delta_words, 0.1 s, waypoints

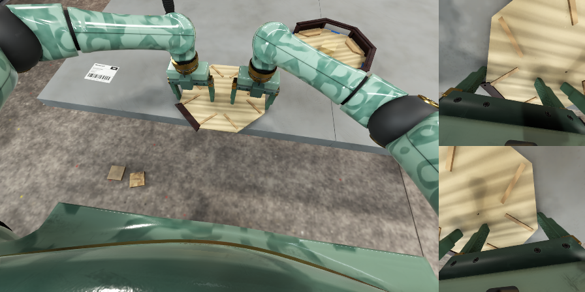R 100 473 381, -7 100 1, 99 7 -14, 102. L -79 472 405, 7 100 -1, 99 -7 -13, 102. Base. Camera 492, 0 90 43, 100 0 0

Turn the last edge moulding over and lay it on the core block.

R left 5 up 1 tipleft 1 close 2 L right 6 up 1 near 1 tipright 1 close 2 B496502498
